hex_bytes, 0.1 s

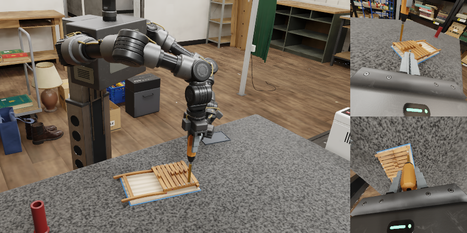R 95 627 1025, -3 100 -1, 36 0 -93, 31. L 126 730 1232, -34 16 -93, -94 0 34, 2. Base. Camera 829, 2 44 90, 100 -5 0

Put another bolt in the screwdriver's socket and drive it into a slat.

801802815800800800FFF800800800800800800F82800800800
